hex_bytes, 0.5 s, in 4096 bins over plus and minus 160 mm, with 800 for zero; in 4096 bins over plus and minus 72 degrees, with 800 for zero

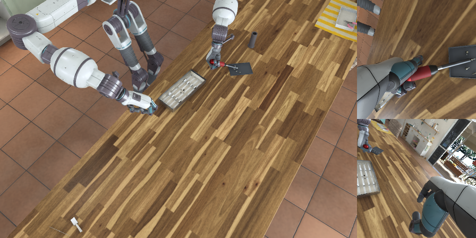R -168 1185 745, 0 100 0, 100 0 -8, 17, tips 25 32 133, 26 85 135, 9 55 93. L 244 1401 1173, 26 61 -75, 59 -71 -38, 0, tips 84 -118 98, 31 -41 84, 7 -41 72. Base. Camera 1469, 0 86 51, 100 0 0

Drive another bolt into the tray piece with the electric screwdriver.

800800800800800800DAD80080080080080080080080080086081C827800800800FFF800800800800800800800800800800800800
